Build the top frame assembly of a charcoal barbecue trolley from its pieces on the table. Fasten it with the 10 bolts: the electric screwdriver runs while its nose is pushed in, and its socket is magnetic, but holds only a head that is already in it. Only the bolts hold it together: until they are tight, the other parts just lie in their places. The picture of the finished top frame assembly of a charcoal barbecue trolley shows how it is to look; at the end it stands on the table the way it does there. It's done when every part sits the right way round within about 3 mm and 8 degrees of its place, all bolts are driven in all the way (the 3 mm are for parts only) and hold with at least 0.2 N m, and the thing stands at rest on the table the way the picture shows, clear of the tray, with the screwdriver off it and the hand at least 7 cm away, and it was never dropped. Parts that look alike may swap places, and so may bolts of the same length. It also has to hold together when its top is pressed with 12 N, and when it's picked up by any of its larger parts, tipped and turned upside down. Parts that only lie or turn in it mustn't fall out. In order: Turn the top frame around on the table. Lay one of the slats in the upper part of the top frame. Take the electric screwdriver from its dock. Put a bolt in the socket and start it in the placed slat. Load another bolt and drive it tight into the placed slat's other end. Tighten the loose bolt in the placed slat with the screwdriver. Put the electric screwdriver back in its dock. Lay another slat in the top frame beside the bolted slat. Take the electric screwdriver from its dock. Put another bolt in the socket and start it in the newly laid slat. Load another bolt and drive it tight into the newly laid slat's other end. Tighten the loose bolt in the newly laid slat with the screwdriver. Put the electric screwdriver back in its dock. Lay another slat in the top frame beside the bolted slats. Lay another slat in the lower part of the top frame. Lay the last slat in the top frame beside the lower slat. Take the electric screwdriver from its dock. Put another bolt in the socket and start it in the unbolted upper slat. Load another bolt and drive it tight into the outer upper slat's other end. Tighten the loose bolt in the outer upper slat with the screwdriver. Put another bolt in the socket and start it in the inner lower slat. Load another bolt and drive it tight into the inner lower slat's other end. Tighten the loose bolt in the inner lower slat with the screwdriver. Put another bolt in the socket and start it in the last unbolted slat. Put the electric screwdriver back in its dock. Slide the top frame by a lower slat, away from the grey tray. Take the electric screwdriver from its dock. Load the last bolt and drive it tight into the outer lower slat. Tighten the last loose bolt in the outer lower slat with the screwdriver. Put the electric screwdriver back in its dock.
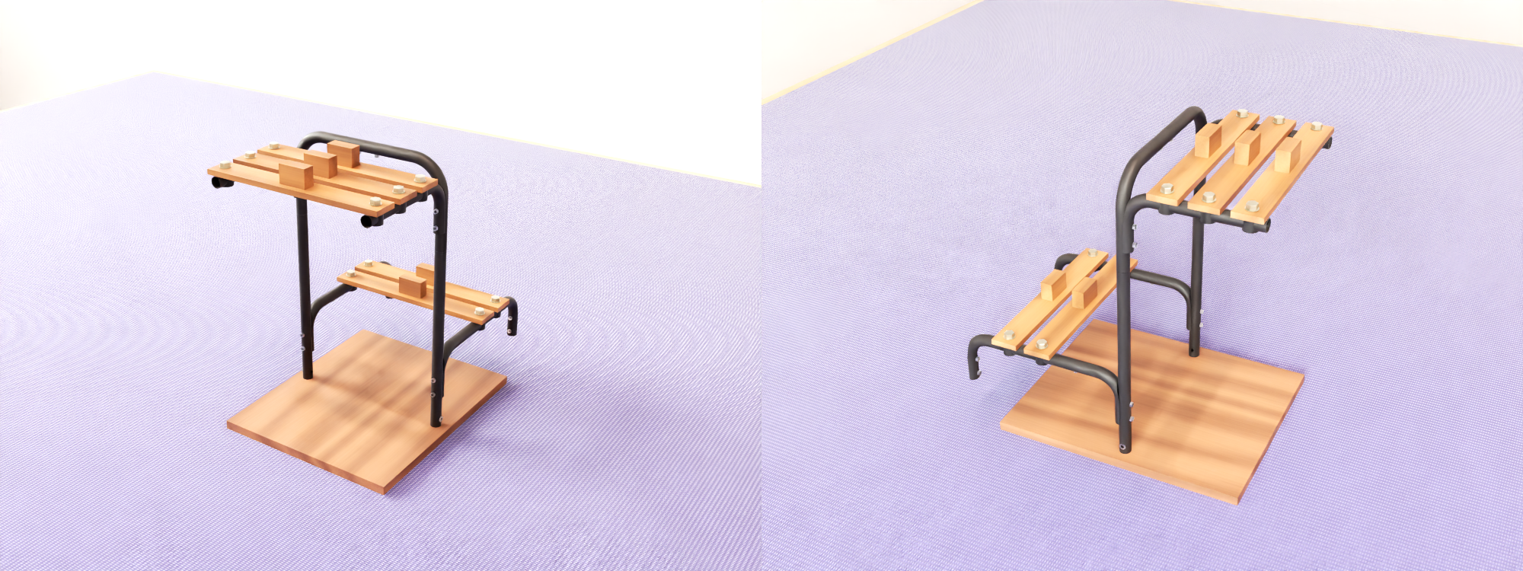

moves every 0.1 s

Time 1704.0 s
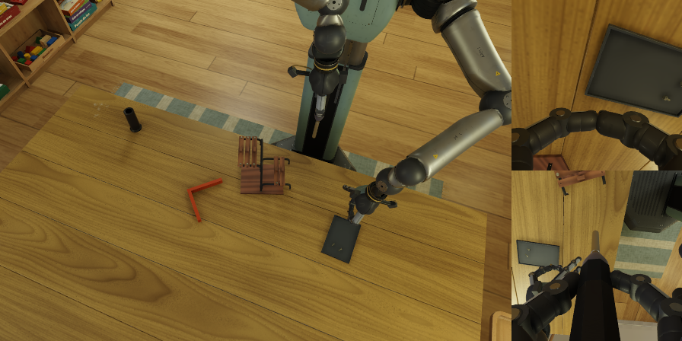C558 R548689421506600498519501598022t500478645i523577645m500518645r477578645e480593454 L580766376473596506480501402000t500508628i523416643m500494630r477410639e659667403

L493491511502500509500
L492491511501500509500
L493492511501500509500
L493492512502500509500
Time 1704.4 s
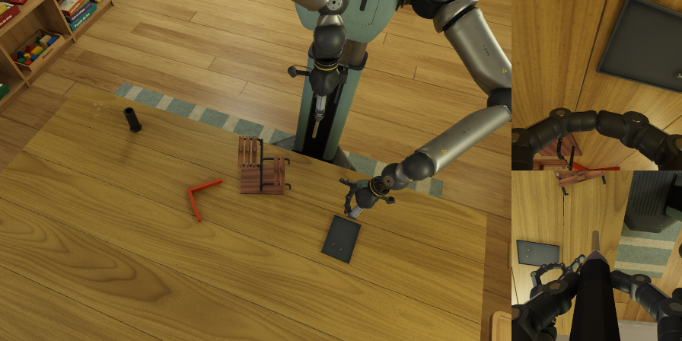C558 R548689421506600498519501598022t500478645i523577645m500518645r477578645e480593454 L577763380460591508480500402000t500508628i523416643m500494630r477410639e665667406

L493492512502500509500
L493491511502500509500
L493491511502500509500
L493491511502500509500
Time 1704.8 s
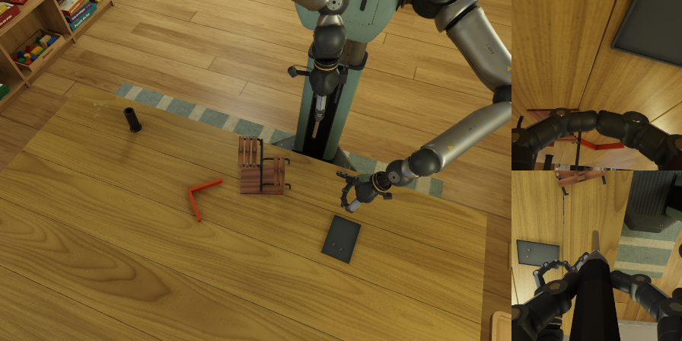C558 R548689421506600498519501598022t500478644i523577645m500518645r477578645e480593454 L573759384448585511480500402000t500508628i523416643m500494630r477410639e670667409

L493491512502500509500
L493492511501500509500
L493492512501500509500
L494492512502500509500
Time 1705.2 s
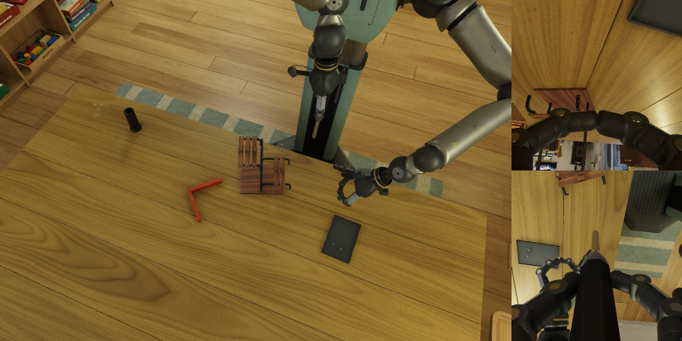C558 R548689421506600498519501598022t500478645i523577645m500518645r477578645e480593454 L570756389438577513480500402000t500508628i523416643m500494630r477410639e674667412

L493492512502500509500
L492492512502500509500
L493492512502500509500
L493492512501500509500
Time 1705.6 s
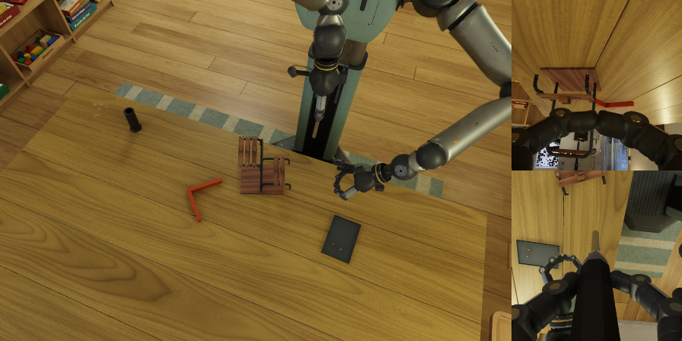C558 R548689421506600498519501598022t500478645i523577645m500518645r477578645e480593454 L567752394428568515480500402000t500508628i523416643m500494630r477410639e678668416

L493492512501500509500
L493492511502500509500
L493491510502500509500
L493491511502500509500
